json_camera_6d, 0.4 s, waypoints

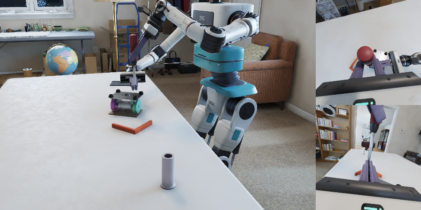R -111 -86 1455, 13 42 -90, -99 5 -12, 3. L -119 -221 1394, -57 80 21, -13 -34 93, 30. Base. Camera 572, 0 -94 -34
{"right": {"position": [-0.111, -0.086, 1.455], "rotation": [0.007, -0.908, -0.419, -0.991, 0.049, -0.123], "gripper": 0.003}, "left": {"position": [-0.119, -0.221, 1.394], "rotation": [-0.812, -0.501, -0.300, -0.133, -0.342, 0.930], "gripper": 0.030}, "base": [0.000, 0.000, 0.000]}

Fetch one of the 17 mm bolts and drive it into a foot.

{"right": {"position": [-0.111, -0.087, 1.454], "rotation": [0.007, -0.910, -0.414, -0.991, 0.048, -0.123], "gripper": 0.004}, "left": {"position": [-0.118, -0.215, 1.396], "rotation": [-0.814, -0.497, -0.300, -0.132, -0.344, 0.929], "gripper": 0.000}, "base": [0.000, 0.000, 0.000]}
